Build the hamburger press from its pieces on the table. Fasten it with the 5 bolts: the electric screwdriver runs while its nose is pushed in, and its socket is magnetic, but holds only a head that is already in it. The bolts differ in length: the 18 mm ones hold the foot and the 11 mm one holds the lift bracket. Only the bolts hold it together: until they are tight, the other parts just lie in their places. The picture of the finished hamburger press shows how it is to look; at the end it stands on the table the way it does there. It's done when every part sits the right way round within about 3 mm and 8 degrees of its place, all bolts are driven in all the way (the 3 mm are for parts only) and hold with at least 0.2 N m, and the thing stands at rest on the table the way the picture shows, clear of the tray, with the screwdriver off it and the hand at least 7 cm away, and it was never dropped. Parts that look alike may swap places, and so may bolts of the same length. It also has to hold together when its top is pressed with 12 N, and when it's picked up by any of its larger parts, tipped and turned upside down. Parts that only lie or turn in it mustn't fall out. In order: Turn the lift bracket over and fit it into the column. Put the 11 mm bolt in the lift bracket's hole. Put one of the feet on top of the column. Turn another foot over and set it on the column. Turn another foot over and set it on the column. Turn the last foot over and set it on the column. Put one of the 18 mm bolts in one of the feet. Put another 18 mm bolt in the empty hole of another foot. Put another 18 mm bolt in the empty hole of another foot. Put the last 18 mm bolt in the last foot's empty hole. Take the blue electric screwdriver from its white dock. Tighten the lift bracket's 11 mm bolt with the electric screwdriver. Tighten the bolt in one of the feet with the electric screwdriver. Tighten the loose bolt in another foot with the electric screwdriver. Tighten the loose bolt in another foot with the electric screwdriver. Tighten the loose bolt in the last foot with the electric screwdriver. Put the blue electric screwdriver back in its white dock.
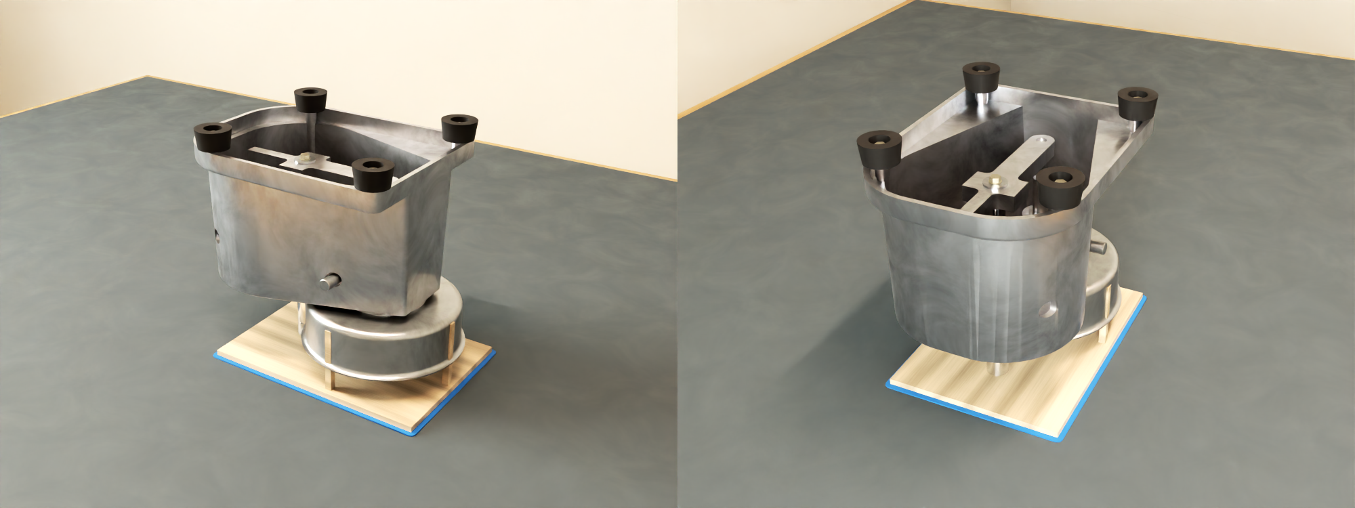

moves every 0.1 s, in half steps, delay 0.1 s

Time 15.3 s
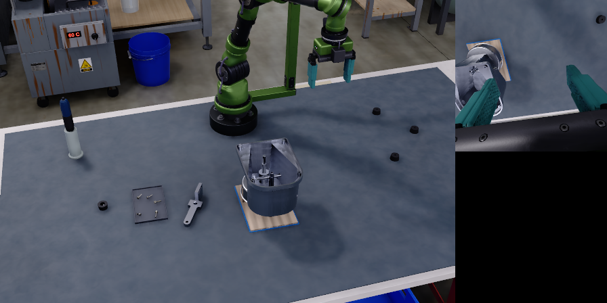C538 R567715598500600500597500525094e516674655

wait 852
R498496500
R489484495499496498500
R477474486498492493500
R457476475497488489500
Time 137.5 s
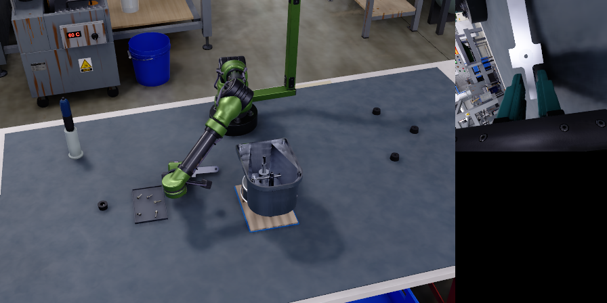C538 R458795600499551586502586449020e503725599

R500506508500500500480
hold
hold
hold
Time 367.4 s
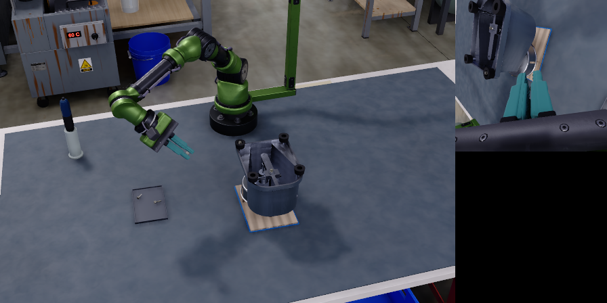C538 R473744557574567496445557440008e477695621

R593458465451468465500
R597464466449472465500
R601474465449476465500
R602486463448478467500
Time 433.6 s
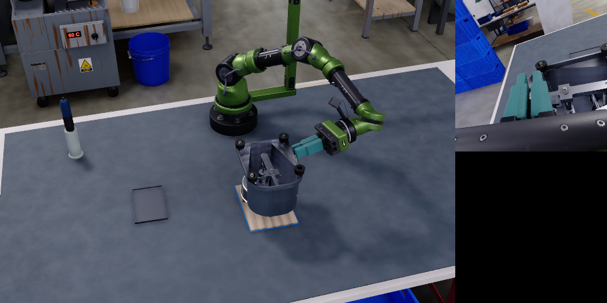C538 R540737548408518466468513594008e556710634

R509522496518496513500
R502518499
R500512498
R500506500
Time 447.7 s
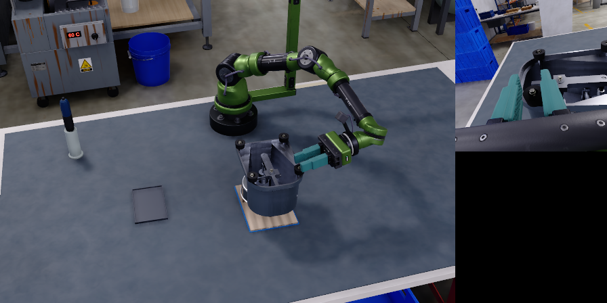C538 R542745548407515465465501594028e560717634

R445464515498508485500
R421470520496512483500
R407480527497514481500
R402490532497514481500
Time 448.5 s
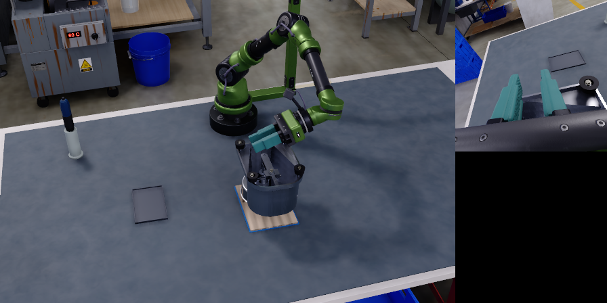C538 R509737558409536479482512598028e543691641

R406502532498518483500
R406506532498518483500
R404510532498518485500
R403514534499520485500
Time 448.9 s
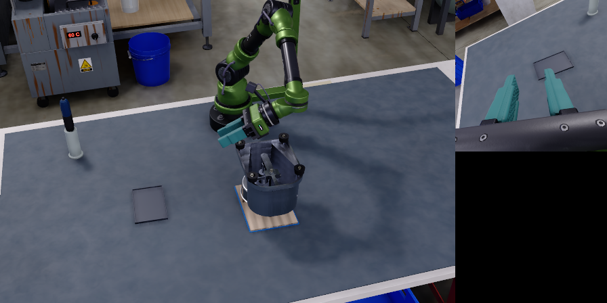C538 R488737565413548490497515599045e531683643

R403514536499520487500
R403514536499520487500
R405516536499522487500
R406514539499522487500
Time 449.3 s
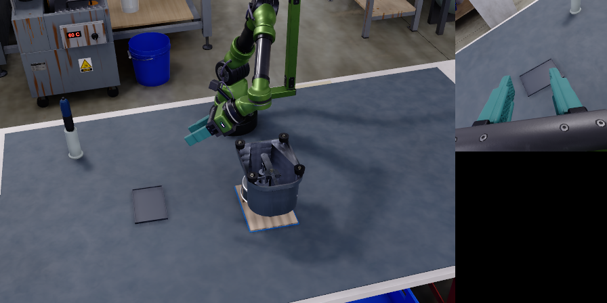C538 R467741572417556503513515598050e522679643

R409514542500520490500
R409514544500520492500
R409516544500522492500
R408516541502522492500
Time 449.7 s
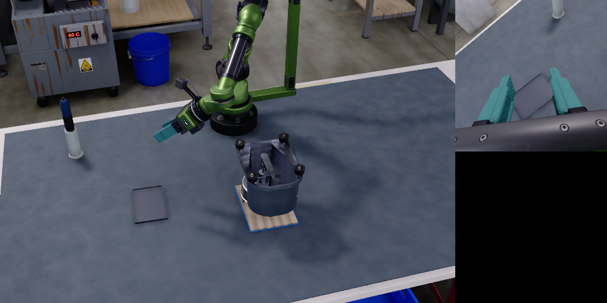C538 R446744581424563515530514594050e515678640

R404514538502522492500
R404512540502522492500
R407514543503522495500
R408518541503522497500
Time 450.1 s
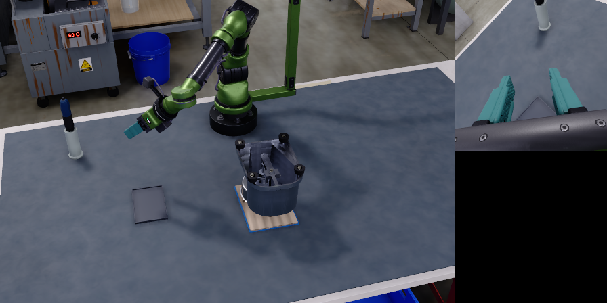C538 R425747590432567529547510588050e507681633

R408520539503524497500
R407522543505524497500
R406526547505522497500
R410530550504522499500
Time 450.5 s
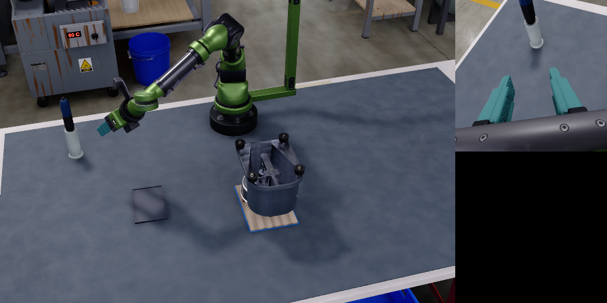C538 R405752600440568543563506578050e495688623

R415532553506522499500
R421530555506522499500
R423528553506520501500
R436528552506518501500
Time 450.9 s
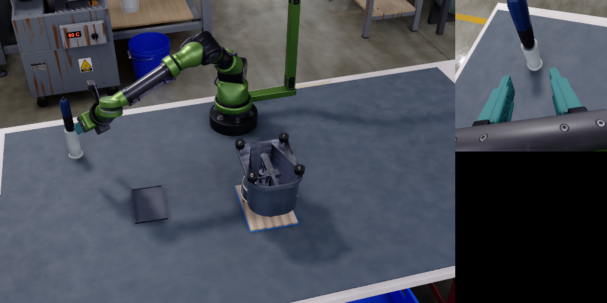C538 R386758611450566555575502566050e479698617

R449528547506516501500
R464524537505512503500
R477516525503508503500
R488506514
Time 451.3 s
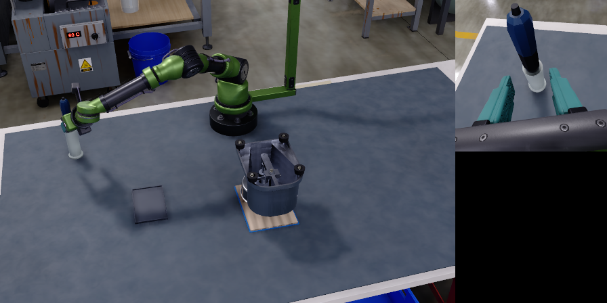C538 R374764621457563564583500556050e467707616

hold
hold
hold
hold
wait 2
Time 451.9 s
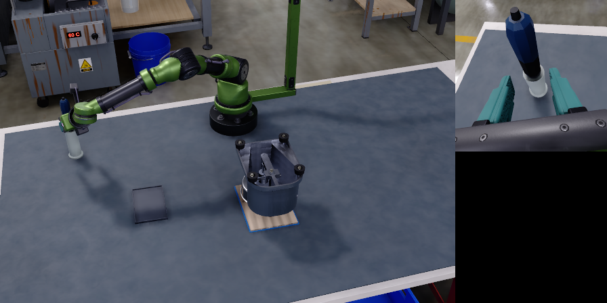C538 R372765623457563565584500555050e466708616

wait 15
R500500500500500500496
R497506505
R493514513500502498500
R489516520500502498506
R486512523
R488508524
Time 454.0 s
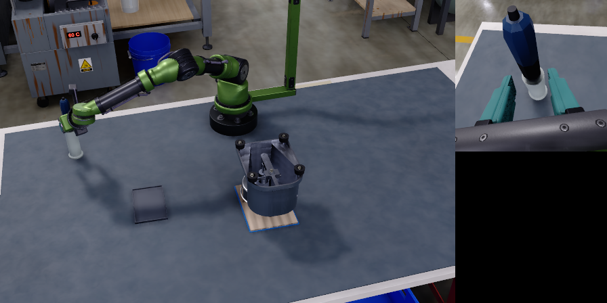C538 R371767625458563566584499554046e464709616

R489504520
R490500514
R493500513500500500460
R494500509500500500460
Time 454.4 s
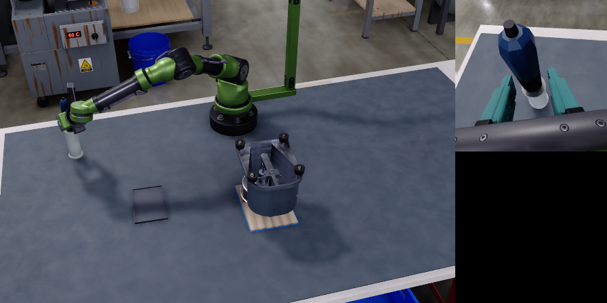C538 R368768630458563566584499554046e463709617

R497500503500500500460
hold
R500500500500500500460
R500500500500500500471
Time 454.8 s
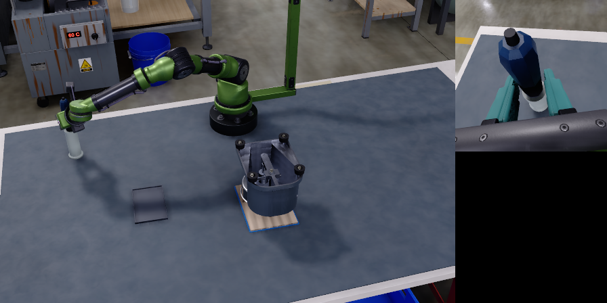C538 R368768631458563566584499554029e462709618

hold
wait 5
Re494492509
hold
hold
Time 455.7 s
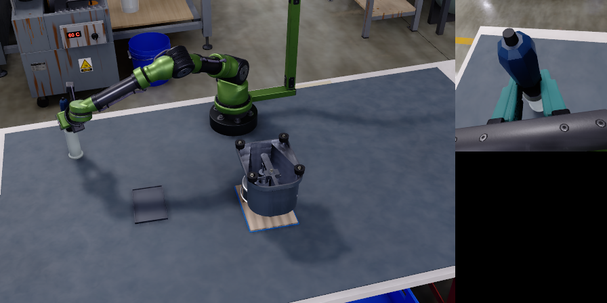C538 R368768631458563566584499554027e462708618

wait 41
R500496500
R500482500
R500464502
R500448500
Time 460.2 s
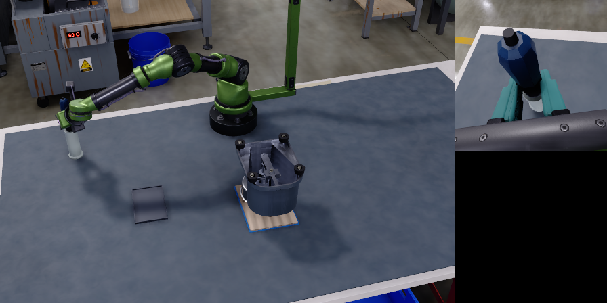C538 R368767631459563565584499554027e462707619

R500442500
R500438498
R502440500
R501442502
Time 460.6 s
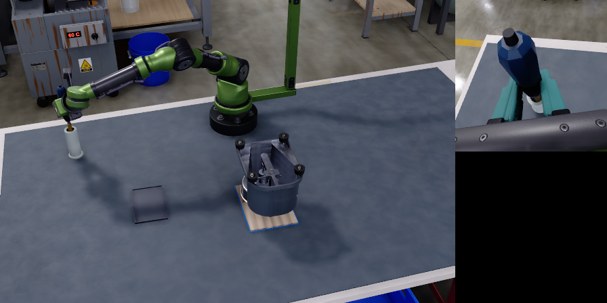C538 R368755631459563565584499554027e463703622

R500444502
R502442499
R508440492500496500500
R524434479500490500500
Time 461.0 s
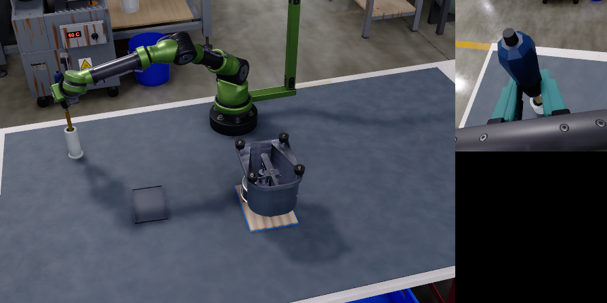C538 R368743631459563565584499554027e464700624

R543432465502486500500
R562438456502484500500
R574446450500486500500
R579454447500486500500
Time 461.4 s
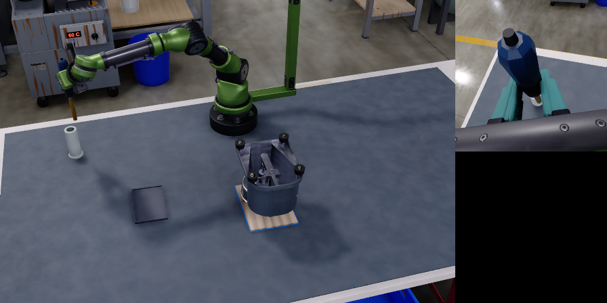C538 R377729624452563561578499562027e474692626

R581464448500484500500
R584470451500484500500
R588474452500486500500
R588478452500486500500
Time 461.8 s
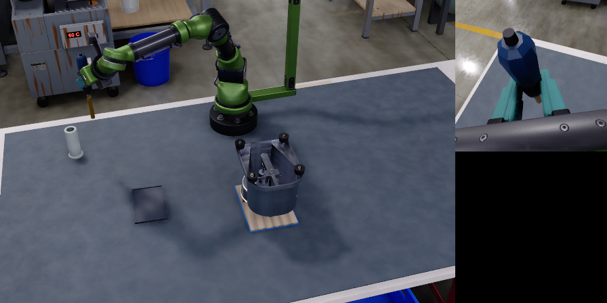C538 R395720613445563555570500571027e488684630

R586480451500484500500
R589482450500484498500
R593486449502484499500
R593488449502484500500
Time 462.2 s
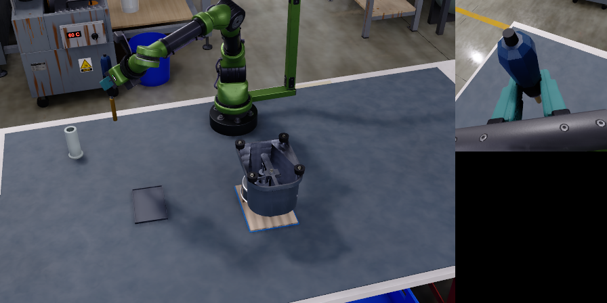C538 R414716602439563548561500579027e499680635

R591490448500486500500
R594490451500486500500
R596488453500484500500
R595490457500484500500
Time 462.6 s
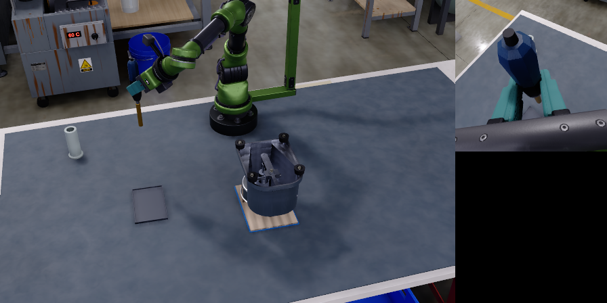C538 R435713592434563540552499586027e507678639

R592494459500484500500
R594494461500484500500
R596492462500484500500
R596492462500484500500
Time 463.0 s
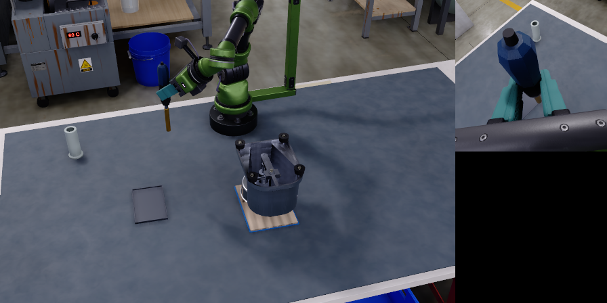C538 R455712583429563532540500591027e513678640

R594494461500484500500
R592496461500484500500
R592498461500484500500
R595500464500484500500
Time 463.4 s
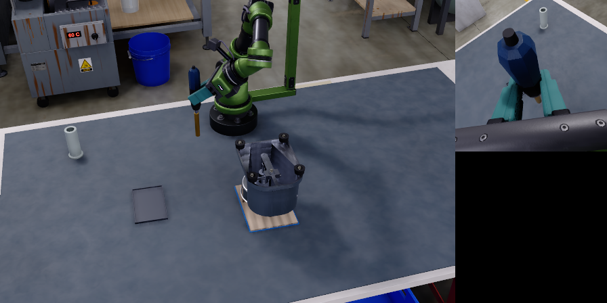C538 R476710574426563523529500596027e520681639

R599502467500484500500
R601504467500484500500
R601508465500484500500
R599516467500484500500
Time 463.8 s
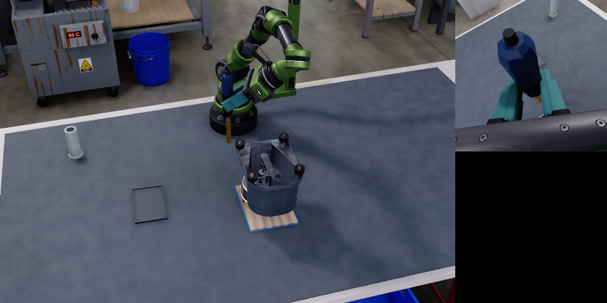C538 R498711567424563513517500599027e529687635

R592522467500484500500
R579530472500486500500
R563536478500488500500
R540530487500492500500
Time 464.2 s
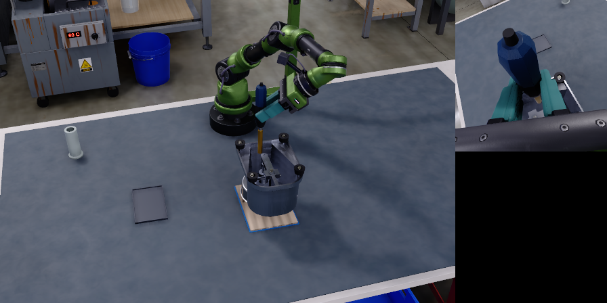C538 R518716560423563505506499600027e538696629

R522522493500494500500
R509510496
hold
R500498500
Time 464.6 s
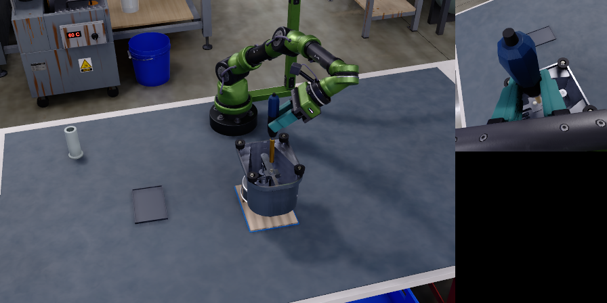C538 R524721558423563501501499600027e540699628

hold
hold
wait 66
R499502496
R499508487
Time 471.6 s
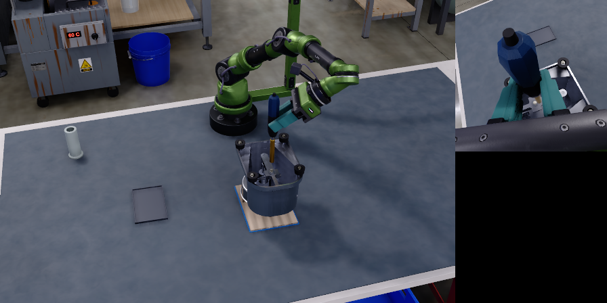C538 R524721558423563501501499600027e540699628

R498514483
R499514487
R499512494
R500510498
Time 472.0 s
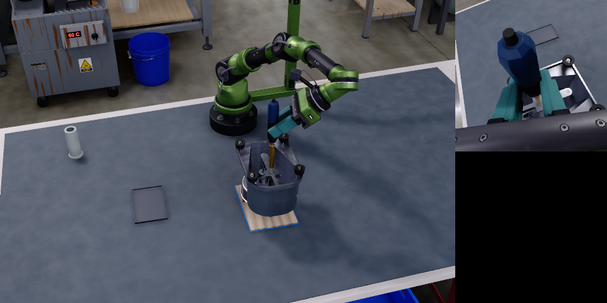C538 R524724555423563501501499600027e540701625

R500506500
R500504500
R500504500
R500504500
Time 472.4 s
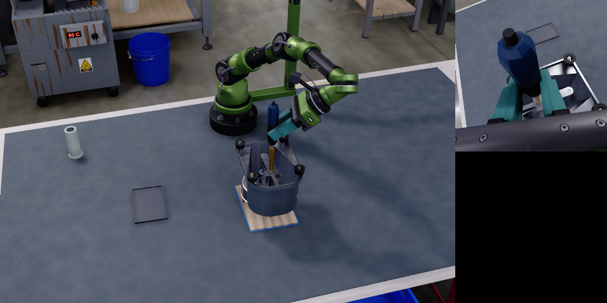C538 R524725555423563501501499600027e540701625

R500504500
R502506499
R502506499
R502510499
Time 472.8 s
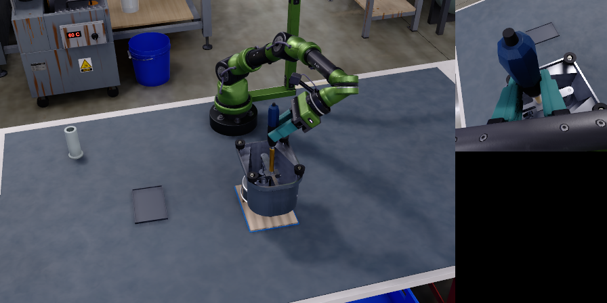C538 R524726555423563501501499600027e540701625

R502510499
R502508500
R500504500
R500500500
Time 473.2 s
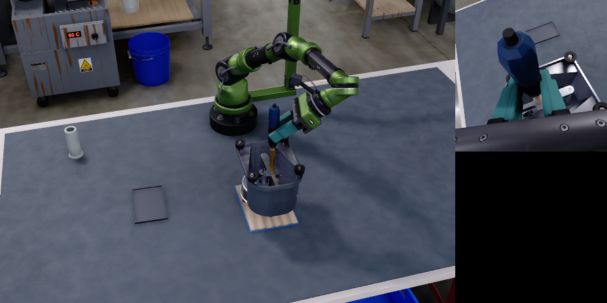C538 R524727555422563501501500600027e540701625

R500500500
hold
hold
hold
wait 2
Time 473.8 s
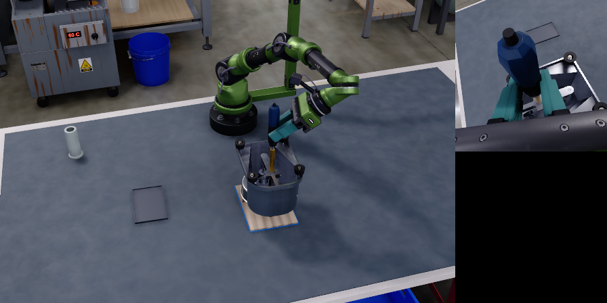C538 R524726554422563501501500600027e540701625

hold
hold
R500506500
R500508500
R500510500
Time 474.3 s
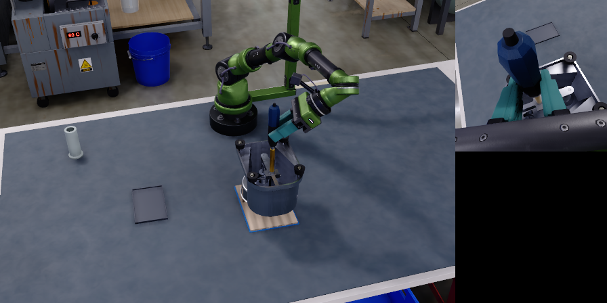C538 R524726554423563501501500600027e540701625

hold
R500508500
R500508500
R500510500
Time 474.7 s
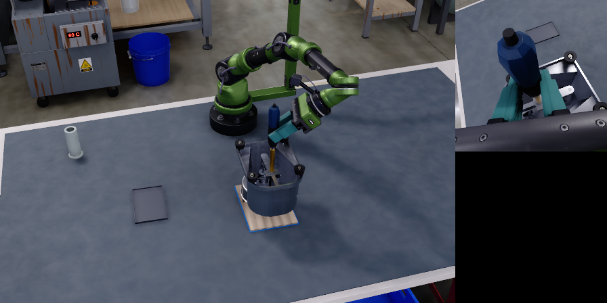C538 R524727554423563501501500600027e540701626

hold
hold
hold
R500510500
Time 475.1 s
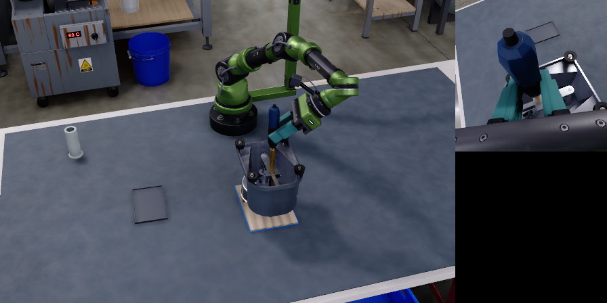C538 R524727555422563501501500600027e540701626

hold
hold
hold
hold
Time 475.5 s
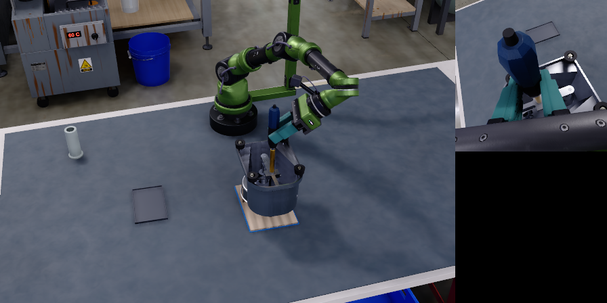C538 R524727555422563501501500600027e540701626

R500510500
hold
hold
hold
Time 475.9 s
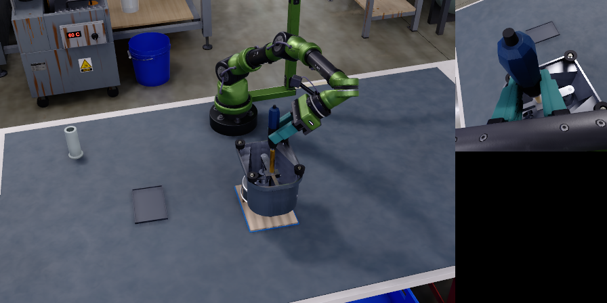C538 R524728555422563501501500600027e540701626

hold
R500510500
hold
hold
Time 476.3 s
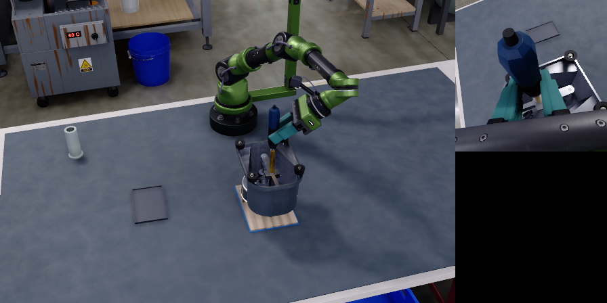C538 R524728555422563501501500600027e540701626

hold
hold
R500510500
hold
